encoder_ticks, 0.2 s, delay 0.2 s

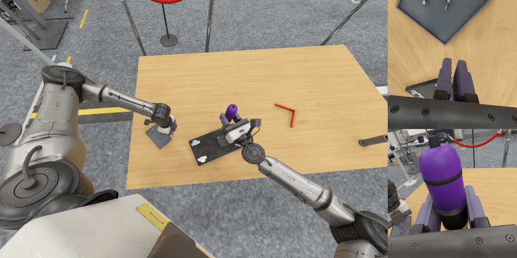R joints 65 33 -95 114 -45 -26 -71, 484 55 1050, 50 86 1, 86 -50 0, 36. L joints 66 64 -106 122 64 -61 -7, 342 280 840, -4 -11 -99, 95 30 -8, 8. Torso joints 391. Base. Head 34 68. Camera 206 31 1515, 30 20 -93, 56 -83 0
2785,2421,966,3349,1535,1753,1245,36,2798,2771,842,3437,2777,1357,1963,8,391,0,0,2048,2434,2827

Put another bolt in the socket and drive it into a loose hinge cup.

2782,2421,968,3347,1531,1754,1247,0,2761,2812,771,3455,2635,1403,1848,9,393,0,0,2048,2434,2827
